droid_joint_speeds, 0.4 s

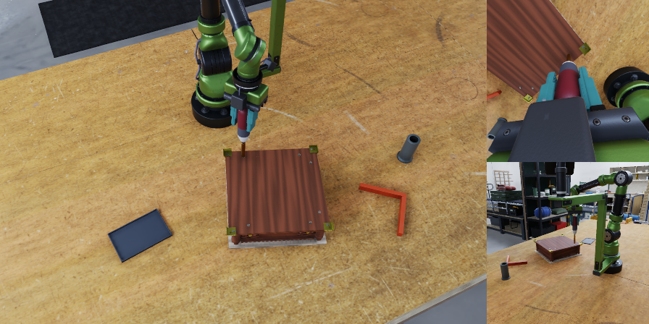R joints 9 -13 5 121 -27 81 27, 275 -32 242, 7 -9 -99, -80 -60 0, 33. Camera 943 -341 1097, -53 24 -81, 41 91 1

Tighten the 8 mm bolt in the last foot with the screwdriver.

[0.00, 0.00, 0.00, 0.03, 0.01, -0.04, 0.02, 0.76]
